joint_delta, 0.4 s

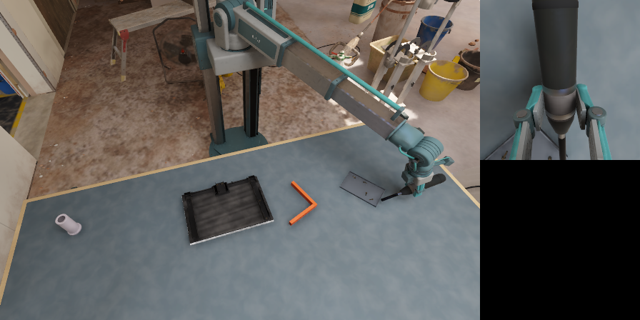R joints -25 81 213 213 15 -70 114, 858 446 73, 7 31 -95, 100 -5 6, 34. Torso joints 690. Base. Camera 1177 -277 909, -59 14 -79, 27 96 -3

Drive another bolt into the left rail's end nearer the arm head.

R500491501501510508586466
